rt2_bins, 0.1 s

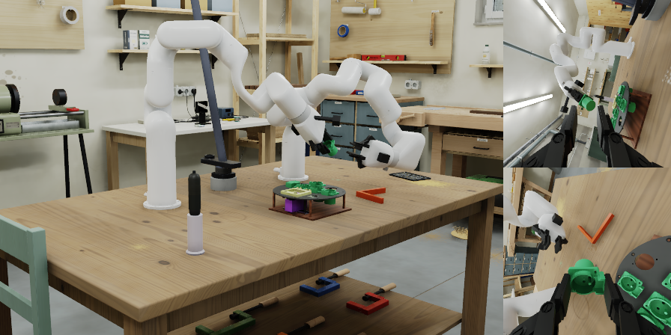R 423 75 213, 6 75 -66, 37 -63 -68, 46. L 396 289 164, -30 -92 25, -22 -18 -96, 28. Camera 1681 -1496 498, -70 69 -18, 70 72 0

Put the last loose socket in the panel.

0 131 127 126 118 131 123 151 127 145 125 136 110 118 230
